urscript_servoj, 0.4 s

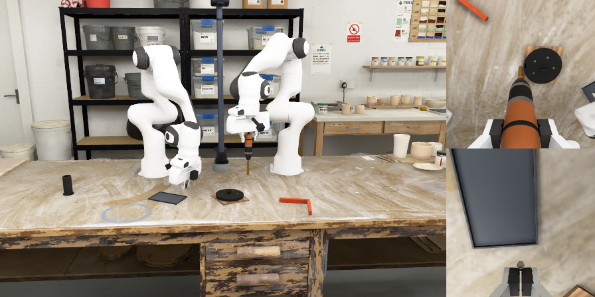R joints 12 15 12 147 -18 27 -18, 440 -188 66, -8 -13 -99, -84 53 0, 2. L joints 18 -11 17 140 4 51 57, 435 94 272, 0 0 -100, 41 -91 0, 32. Camera 2013 -113 618, -97 6 -24, 6 100 0
servoj([0.2025, 0.2534, 0.2088, 2.5649, -0.3102, 0.4755, -0.3128]) # right
rq_move(249) # right
servoj([0.3155, -0.1904, 0.2977, 2.4416, 0.0739, 0.8850, 0.9875]) # left
rq_move(154) # left

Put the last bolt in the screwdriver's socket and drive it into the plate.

servoj([0.2317, 0.2852, 0.1938, 2.4815, -0.1486, 0.6133, -0.0048]) # right
rq_move(255) # right
servoj([0.3157, -0.1924, 0.2970, 2.4414, 0.0756, 0.8860, 0.9861]) # left
rq_move(255) # left
